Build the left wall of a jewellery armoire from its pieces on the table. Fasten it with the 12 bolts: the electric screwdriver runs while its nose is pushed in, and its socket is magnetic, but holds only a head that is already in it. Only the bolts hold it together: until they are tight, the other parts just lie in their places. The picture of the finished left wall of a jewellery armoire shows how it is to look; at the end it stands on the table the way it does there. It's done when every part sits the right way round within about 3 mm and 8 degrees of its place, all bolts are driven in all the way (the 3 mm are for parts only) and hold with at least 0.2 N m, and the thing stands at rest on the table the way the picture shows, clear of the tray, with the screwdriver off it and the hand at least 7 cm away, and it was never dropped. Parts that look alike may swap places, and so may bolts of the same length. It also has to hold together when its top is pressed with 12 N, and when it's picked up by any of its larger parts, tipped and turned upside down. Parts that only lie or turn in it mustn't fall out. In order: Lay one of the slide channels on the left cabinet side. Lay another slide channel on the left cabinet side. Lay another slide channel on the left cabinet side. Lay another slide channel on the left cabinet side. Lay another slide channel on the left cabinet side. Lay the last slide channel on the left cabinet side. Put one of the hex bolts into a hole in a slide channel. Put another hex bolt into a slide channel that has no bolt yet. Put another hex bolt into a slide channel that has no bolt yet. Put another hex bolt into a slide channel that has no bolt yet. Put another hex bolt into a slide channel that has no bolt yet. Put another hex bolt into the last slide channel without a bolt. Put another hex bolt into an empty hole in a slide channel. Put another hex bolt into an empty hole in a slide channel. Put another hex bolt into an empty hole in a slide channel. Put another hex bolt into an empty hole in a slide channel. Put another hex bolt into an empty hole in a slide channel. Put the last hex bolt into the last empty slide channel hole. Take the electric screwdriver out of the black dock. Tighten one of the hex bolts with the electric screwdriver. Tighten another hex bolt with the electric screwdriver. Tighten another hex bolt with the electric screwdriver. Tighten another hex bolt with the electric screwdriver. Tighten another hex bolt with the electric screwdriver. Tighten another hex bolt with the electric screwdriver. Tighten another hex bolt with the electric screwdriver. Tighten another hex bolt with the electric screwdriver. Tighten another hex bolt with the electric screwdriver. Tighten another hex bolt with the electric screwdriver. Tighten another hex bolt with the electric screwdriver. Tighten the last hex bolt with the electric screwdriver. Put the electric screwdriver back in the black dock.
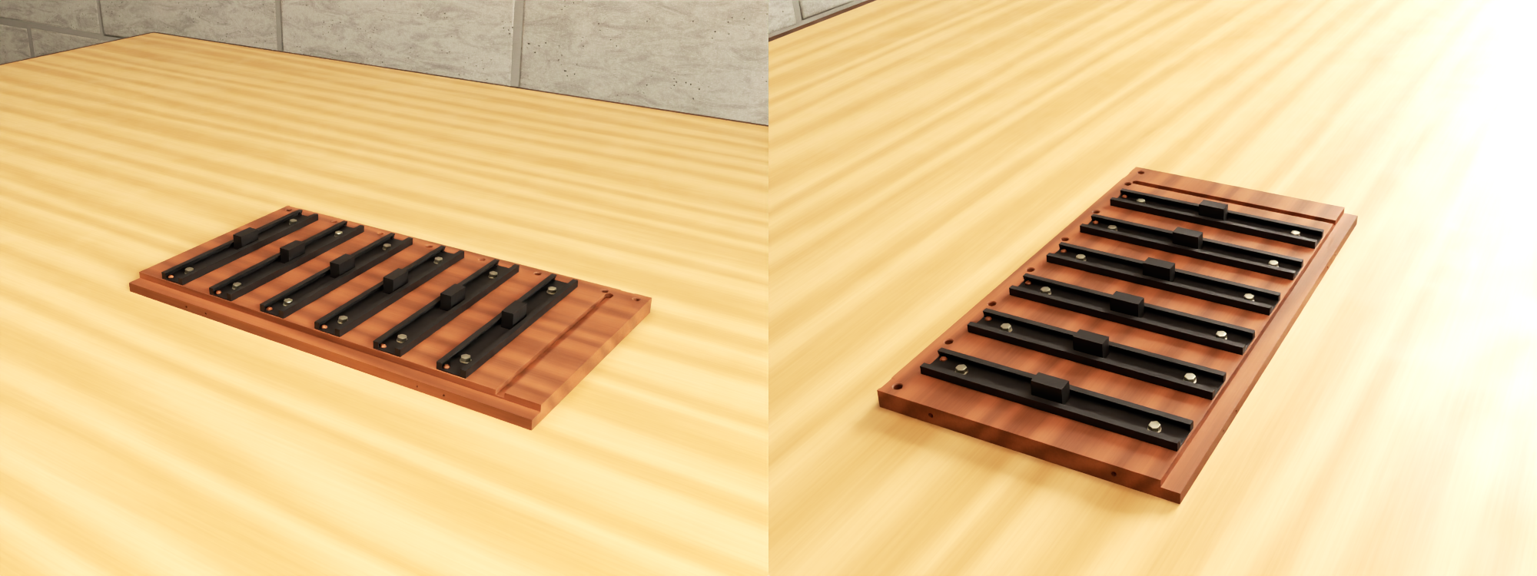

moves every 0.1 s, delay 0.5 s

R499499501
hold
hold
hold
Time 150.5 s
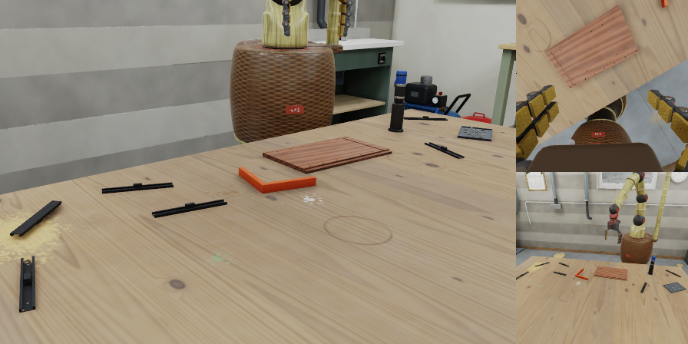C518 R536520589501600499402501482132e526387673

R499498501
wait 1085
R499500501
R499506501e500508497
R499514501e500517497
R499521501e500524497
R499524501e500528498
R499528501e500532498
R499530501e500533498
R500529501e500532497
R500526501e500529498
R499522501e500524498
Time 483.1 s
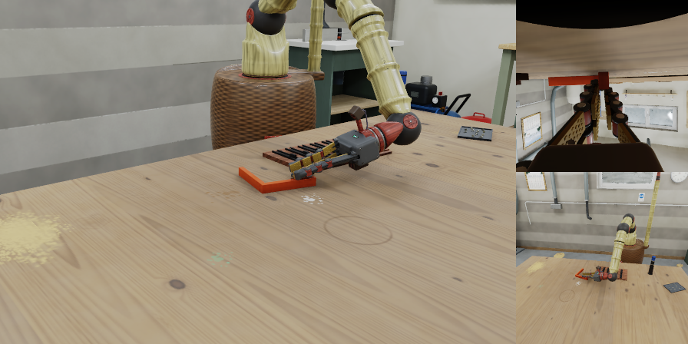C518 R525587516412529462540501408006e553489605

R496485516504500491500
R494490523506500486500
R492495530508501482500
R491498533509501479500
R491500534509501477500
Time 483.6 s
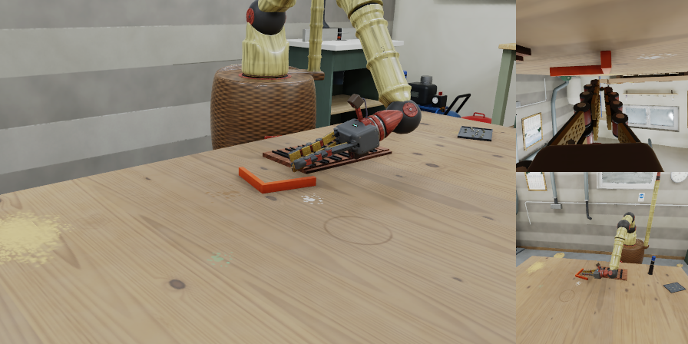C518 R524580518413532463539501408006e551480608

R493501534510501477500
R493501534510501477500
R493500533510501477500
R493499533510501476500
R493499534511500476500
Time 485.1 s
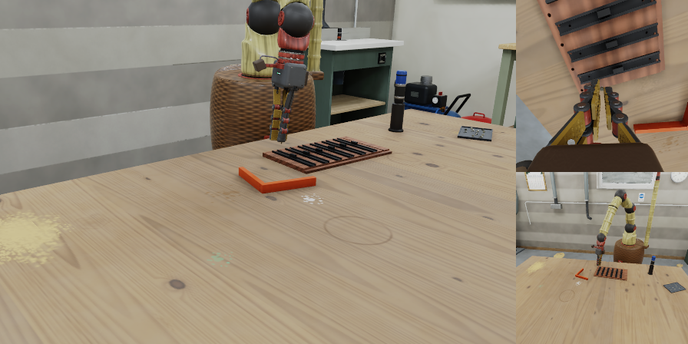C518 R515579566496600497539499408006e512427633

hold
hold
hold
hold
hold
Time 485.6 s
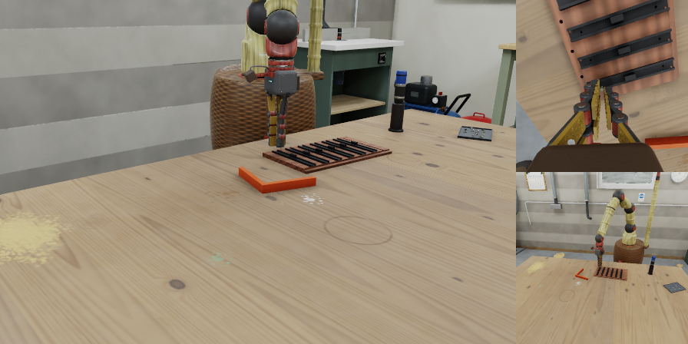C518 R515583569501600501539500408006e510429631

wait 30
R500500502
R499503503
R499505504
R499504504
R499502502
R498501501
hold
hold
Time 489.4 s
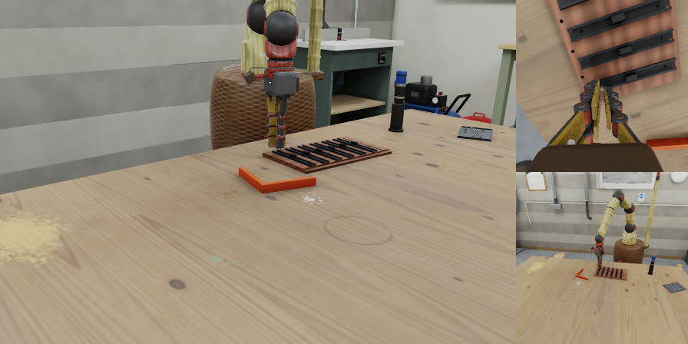C518 R515585569501600501539500408006e509430630

R499499501
R499499502
R500499502
R501499501
R501499500
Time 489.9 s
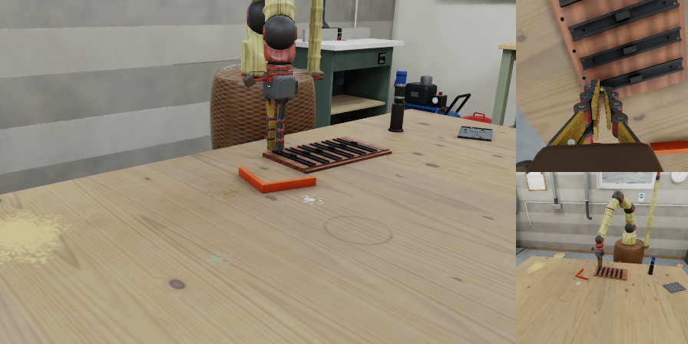C518 R514586570501600501539500408006e509430630

R500499499
R499499499
R498499501
hold
hold
R500499500
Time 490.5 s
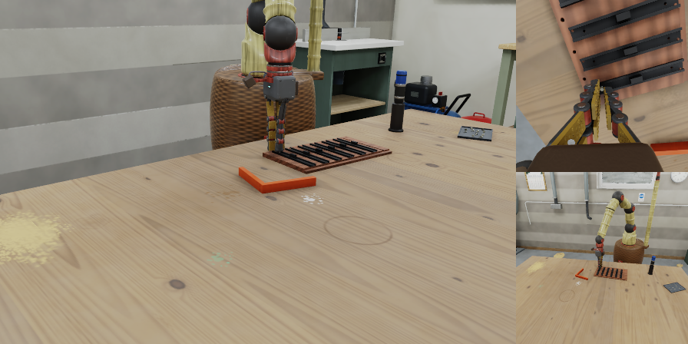C518 R515587570501600501539500408006e509431630

R500500500
R500501500
R500501500
R500500501
hold
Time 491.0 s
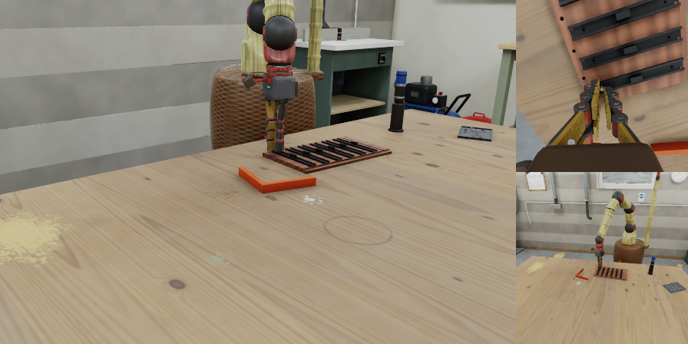C518 R514587570501600501538500408006e509431630

hold
hold
hold
hold
hold
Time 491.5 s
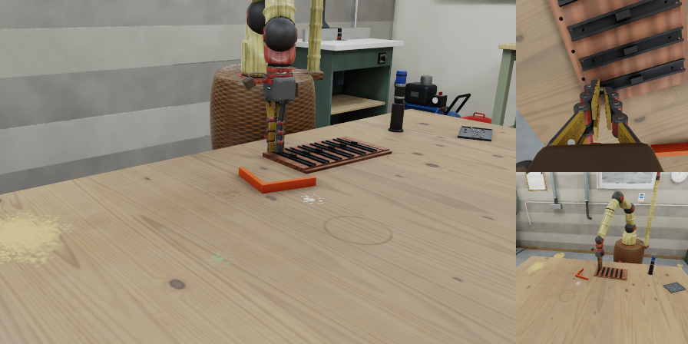C518 R514587570501600501539500408006e509431629

hold
hold
hold
hold
hold
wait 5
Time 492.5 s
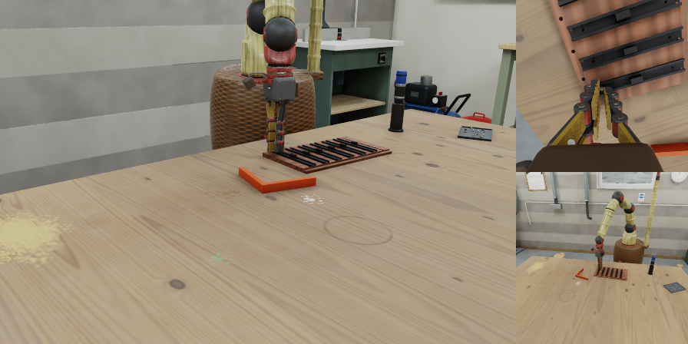C518 R514587570501600501539500408006e509431629

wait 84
R499500501499500500503
hold
hold
hold
hold
hold
hold
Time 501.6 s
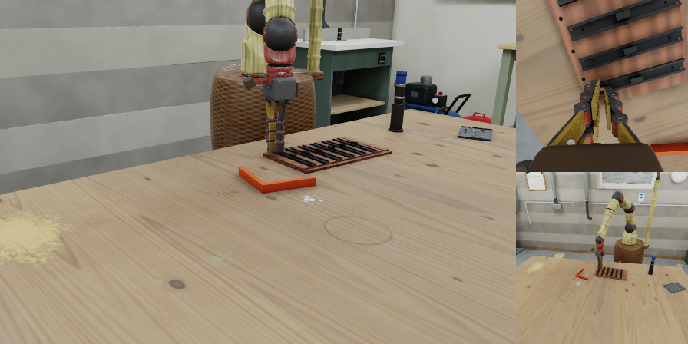C518 R514587570501600500539499408006e509431629

R499498501
R499495501
R501489502
R504483502500501500507
R512481503500505500500
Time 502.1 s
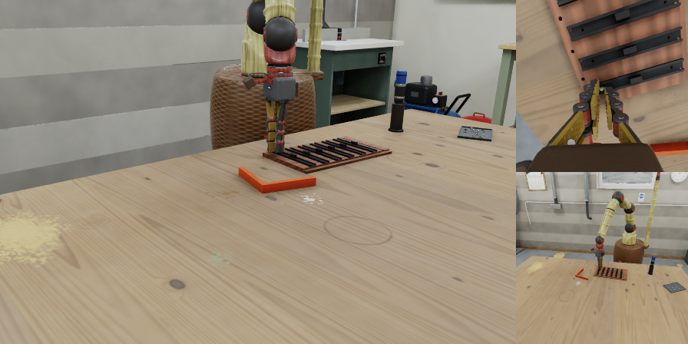C518 R514587570501600500539499408008e509431629

R521482505501510500500
R533488508501515500500
R542494510500519501500
R547498510500521501500
R549499510500522500500
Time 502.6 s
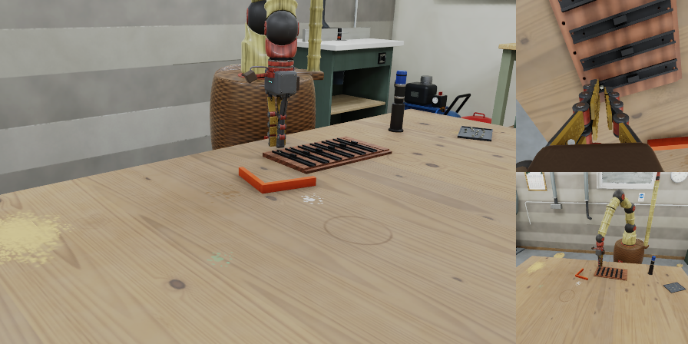C518 R517582570501600500536499407008e510427633

R549500511501522499500
R550500512501522499500
R549499513501522500500
R549499514501522500500
R548499515501522499500
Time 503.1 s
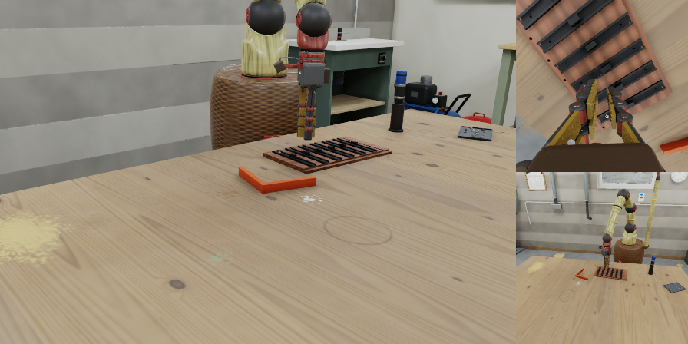C518 R539579575500600500502500400015e522426637

R547499516501522499500
R547498517500522499500
R548498517501522499500
R547499518501522499500
R547500518501522499500
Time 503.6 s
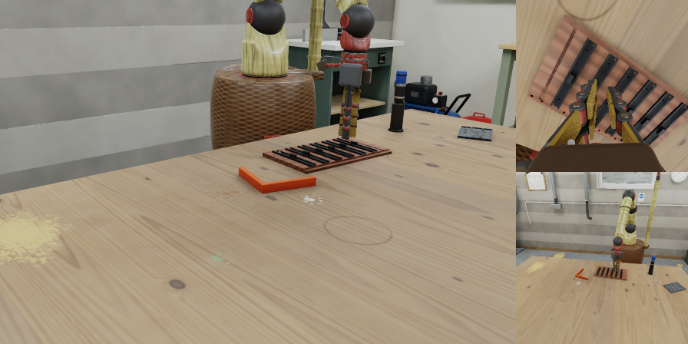C518 R565579582499600502462501407015e535428639

R546500519501522499500
R545499520501522499500
R545500521501522499500
R547500521501522498500
R546500522501522498500
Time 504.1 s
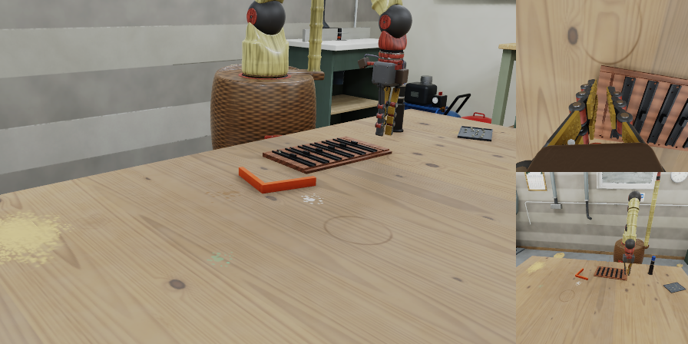C518 R590580592500600503428502430015e548431643

R544499523501522499500
R543498524501523499500
R544497525501523498500
R544498527501522498500
R544499528501522499500
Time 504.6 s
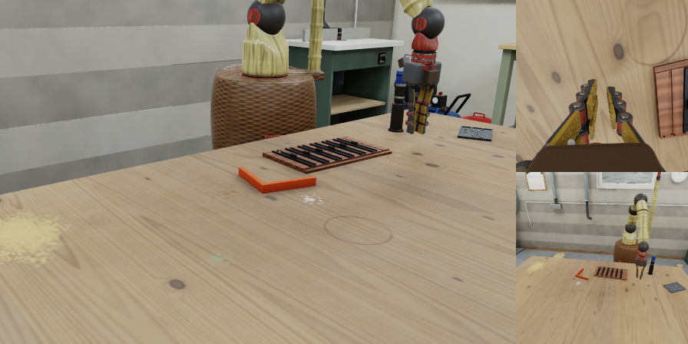C518 R615580603502600504407503464015e560434647

R543499529501522499500
R541499529501522498500
R540500529501522498500
R540500529501522498500
R541500529501522498500
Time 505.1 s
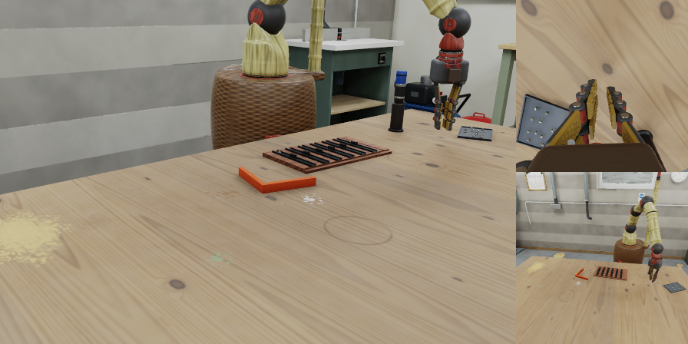C518 R638580617504600505400504505015e571439654

R541500530500522498500
R539500528500521498500
R535501526500519498500
R526505520501515498500
R518507514501510499500
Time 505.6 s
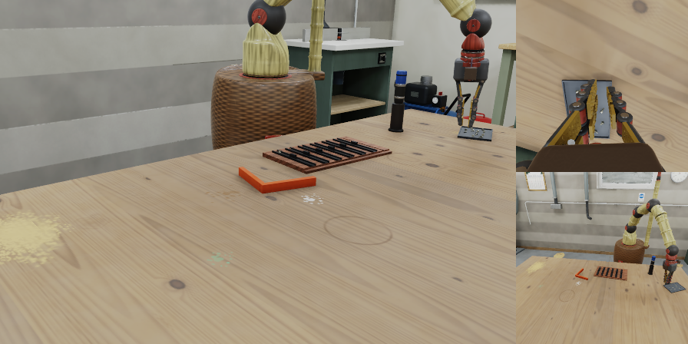C518 R661581633507600504411505545015e582444662

R509506507500506499500
R502504502
R499501501
hold
hold
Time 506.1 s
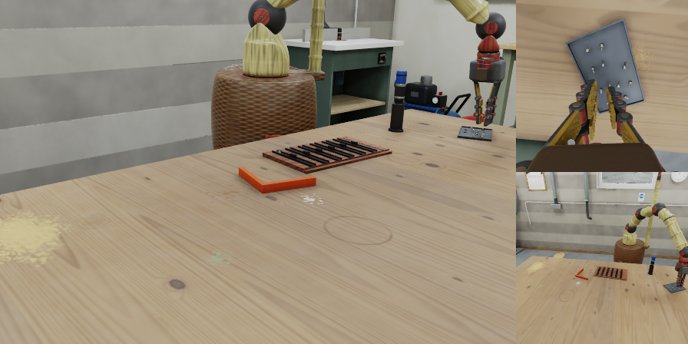C518 R678584646509600502428505570015e591451668

R499499500
hold
hold
hold
hold
hold
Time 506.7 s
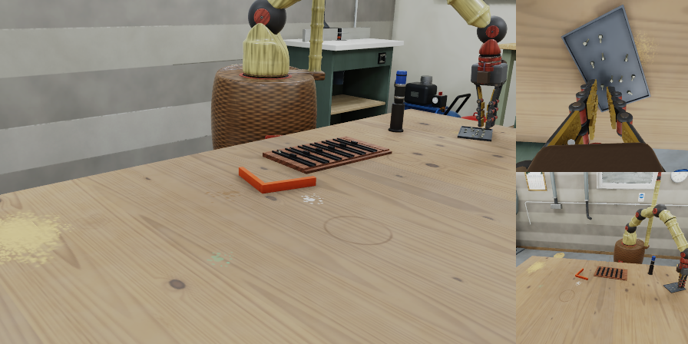C518 R679586646510600502430506571015e592453668

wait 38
R499499501500501500496
R499501502500502500500
R499503502500503500500
R499505502500504500506
R500505502
R500503502
R500501501
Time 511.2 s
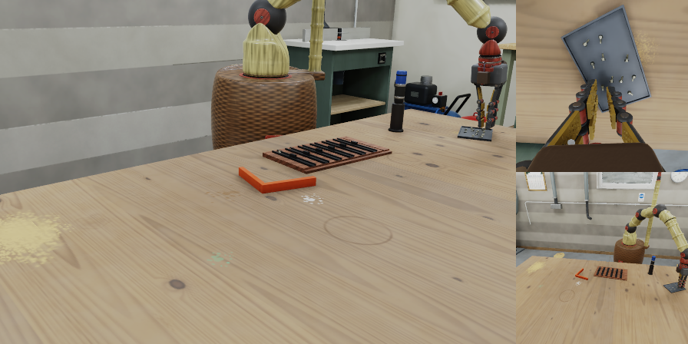C518 R679587646510600502431506572015e592453668

R499500500
hold
hold
R499498501
hold
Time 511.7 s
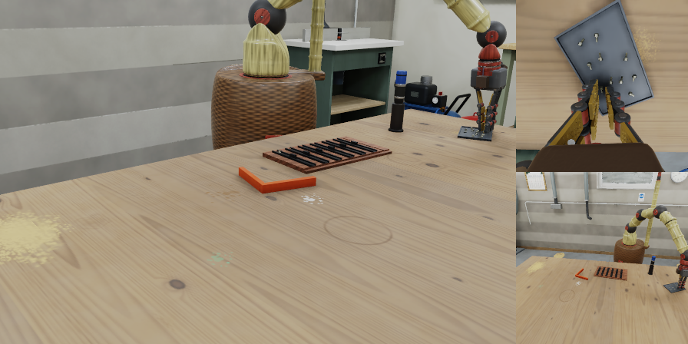C518 R679590647510600501434505575011e593455669

hold
hold
hold
R498499501500501499496
hold
R499499501500500500500
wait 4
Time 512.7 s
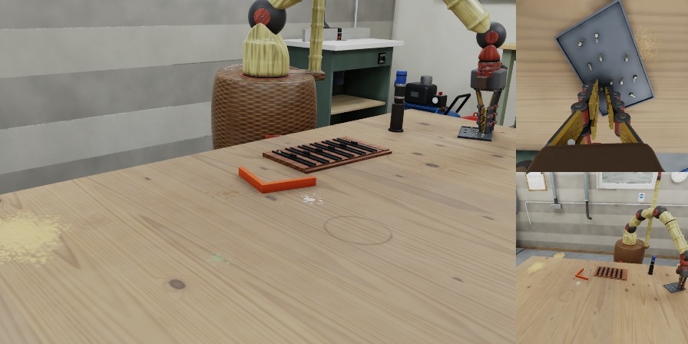C518 R679590647510599501434506575011e593455668

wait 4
R499497500
R498494500
R498487500
R497480500500499500500
R492478495500496500500
R484480488500492500500
R474485480500488500500
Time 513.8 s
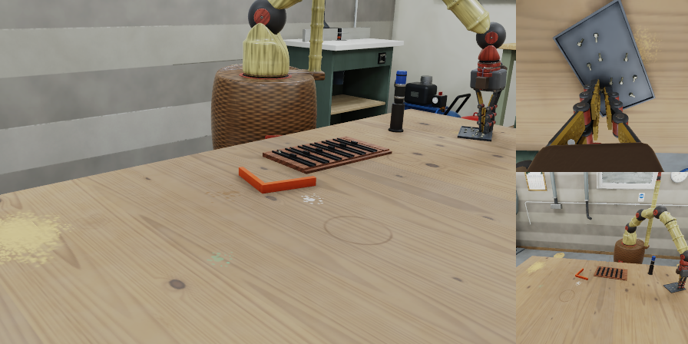C518 R679590647510600502434505575007e593455668

R466491475500484500500
R461496471500481501500
R459497469500479501500
R459497468500479501500
R458497468500479501500
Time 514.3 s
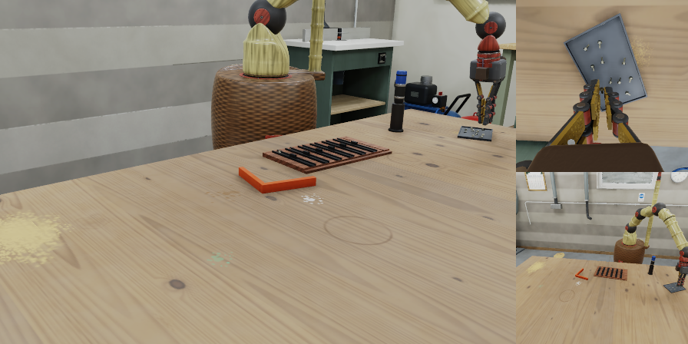C518 R674581643510599502428506569007e587447666

R457496467500479501500
R457495467500479501500
R457497467500479501500
R458499467500479501500
R458500466499479501500
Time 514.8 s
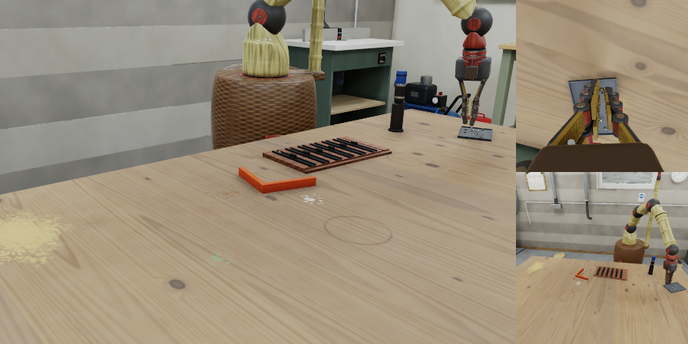C518 R654580626509599505408506539007e576441657

R459499466499480501500
R458498467499480501500
R458497467499479501500
R458497468499479501500
R459498469499479501500
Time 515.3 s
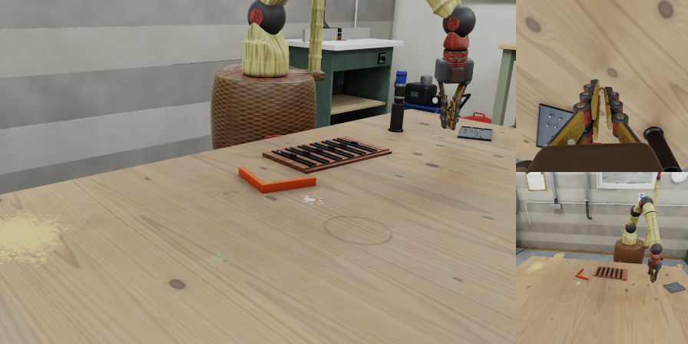C518 R632579607505600508400505501007e566439647

R459499470499479501500
R458499470499479501500
R457498469499479501500
R457498468499479501500
R458499467499479501500
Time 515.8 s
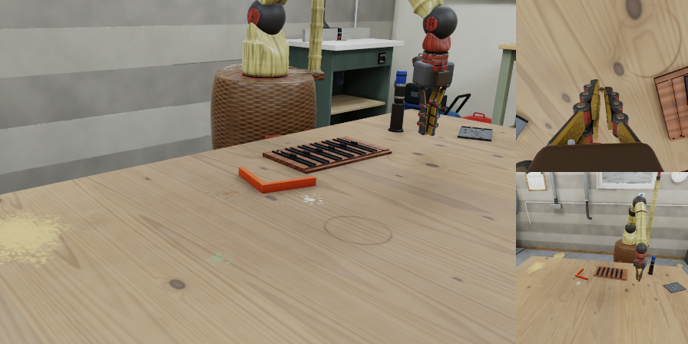C518 R610579588502600508407505464007e556438638

R459499466499479501500
R459498466499479501500
R459498467499480501500
R458498468499480501500
R458497467499479501500
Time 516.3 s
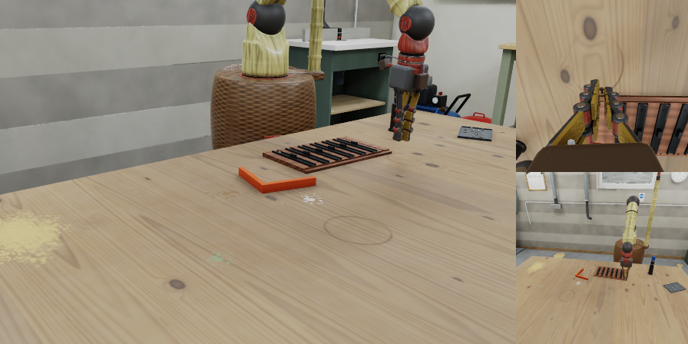C518 R589579571498600507428504431007e547439630

R458496465499479501500
R457497466499479501500
R457497467498479500500
R458497468498479500500
R459498469499479501500
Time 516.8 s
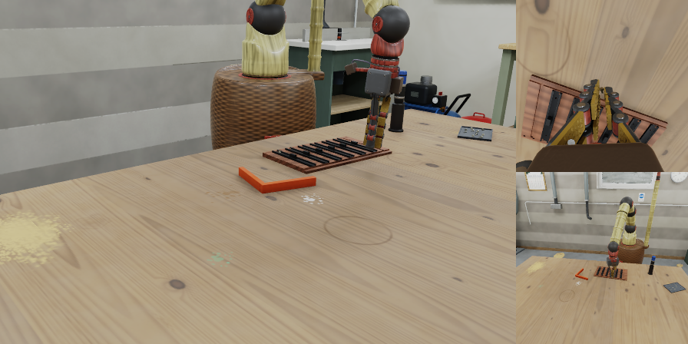C518 R567579552495600505459503409007e537441621

R458499469499479501500
R458499469499480500500
R459497469499480500500
R464500473499482500500
R470505478498485500500
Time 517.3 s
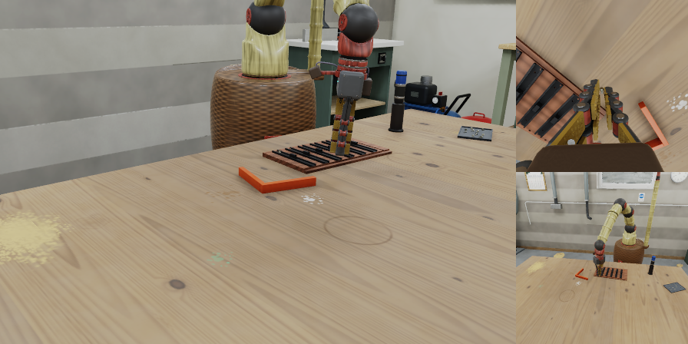C518 R545579534494600502497501400007e527445613

R480508485498490500500
R489508492499495501500
R496506497
R499504500
R500501501499500500500
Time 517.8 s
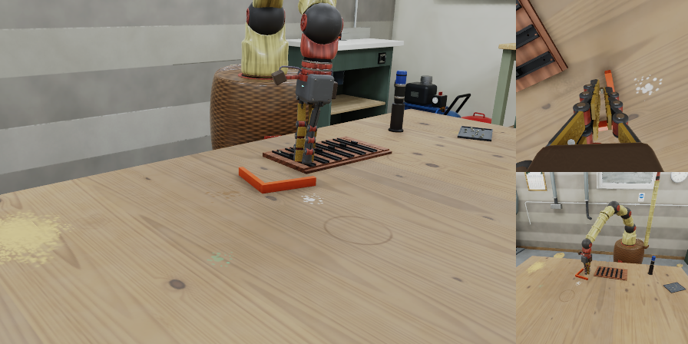C518 R525579518494600499532501405007e517451606

R500499501
hold
hold
hold
hold
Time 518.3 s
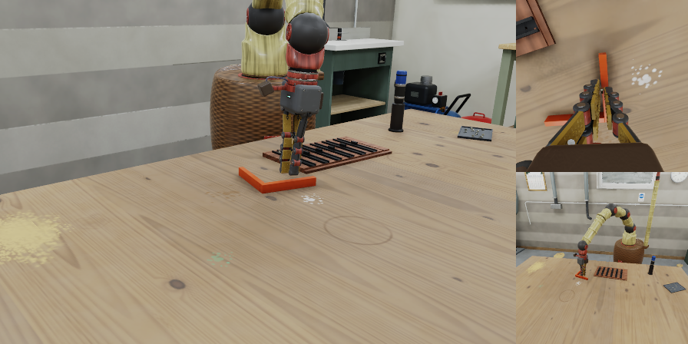C518 R521584514493600497539500408007e515454604

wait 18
R500499500
R500501500
R500503500500499500500
R501503500
R501502501
R500501501
R499500501
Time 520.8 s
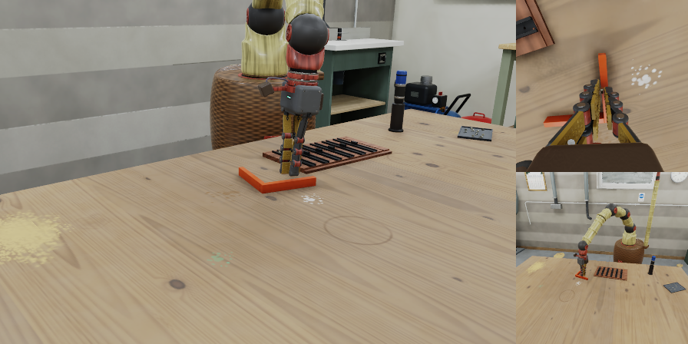C518 R521584514493600497539500408007e516454603

R499500501
hold
hold
hold
hold
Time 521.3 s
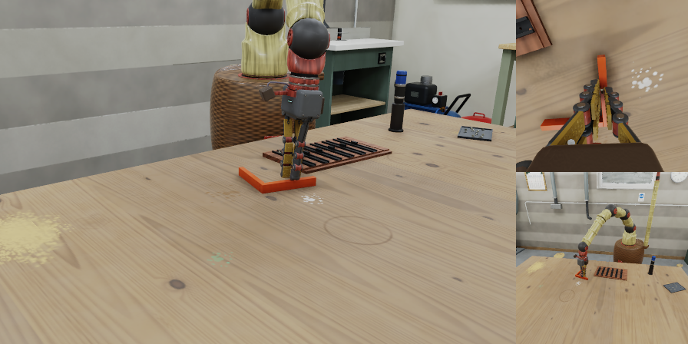C518 R521586514493600497539500408007e516455603

hold
R500500501500500500508
hold
hold
hold
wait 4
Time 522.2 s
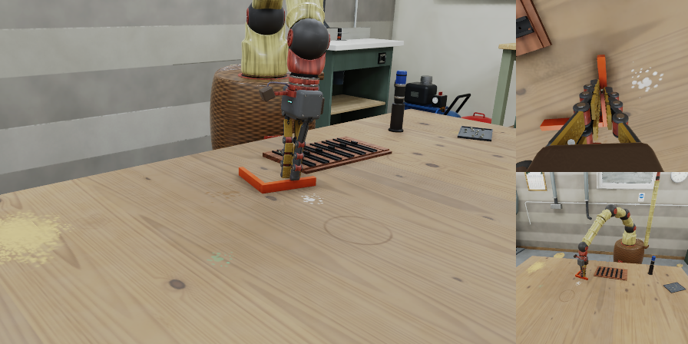C518 R521586514493600497539500408010e516456603

hold
hold
hold
R500498501
R500497501499500502500
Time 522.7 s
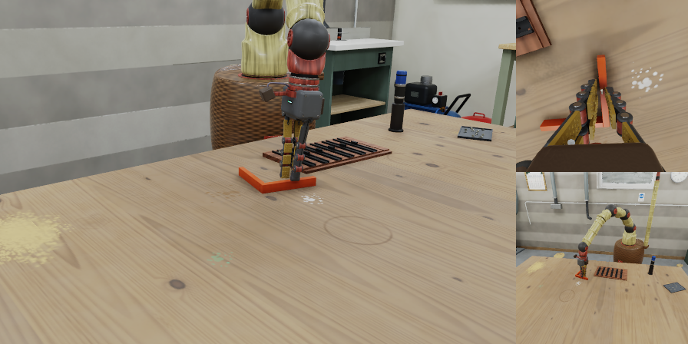C518 R521586514493600497539500408014e516456603

R501495501497500506500
R502495502495500511500
R503495503494500514500
R504496503493500516500
R504496502493500517500
R504497502493499517500
R503497502493499517500
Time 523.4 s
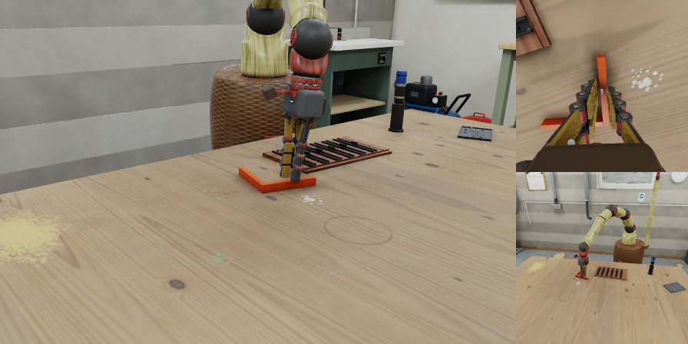C518 R522585514488599494540500408015e519454604

R502497502492500517500
R503497501492500517500
R503498501492500517500
R502499502492500518500
R502500503492500518500
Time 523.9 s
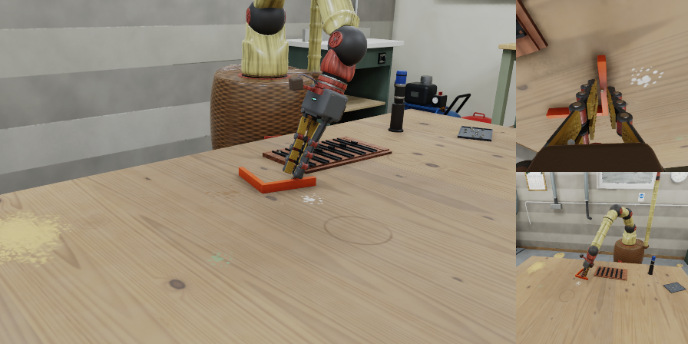C518 R524585515460590483541500409015e531456607

R502499502492499517500
R502499501493499517500
R501500501493500517500
R502502502492500517496
R502502502492500517500
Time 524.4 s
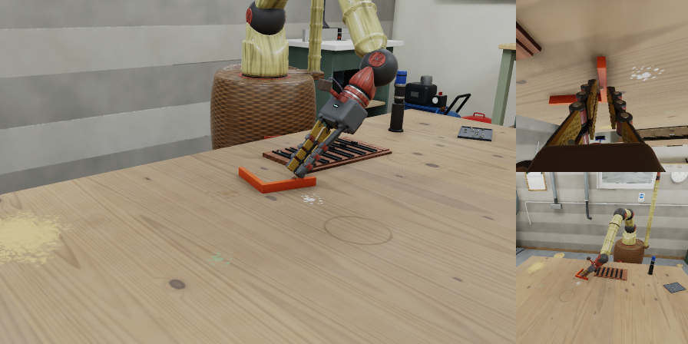C518 R526585516435571471541500409015e542465608

R502501502493500515500
R500500502495500511506
R499500502497499507500
hold
R499498501499500501500
